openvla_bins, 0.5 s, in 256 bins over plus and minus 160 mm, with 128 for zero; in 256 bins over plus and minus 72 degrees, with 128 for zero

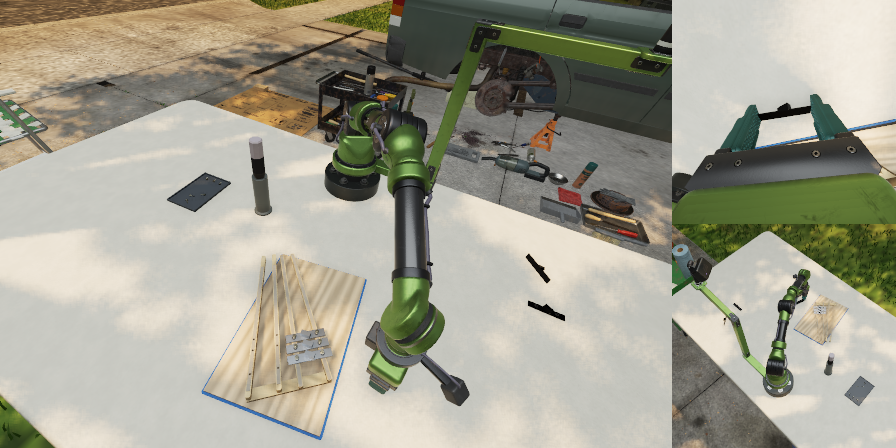R 92 245 526, 2 60 80, -55 67 -50, 71. Camera 562, 8 -72 -69

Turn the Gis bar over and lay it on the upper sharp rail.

136 117 113 115 142 97 184
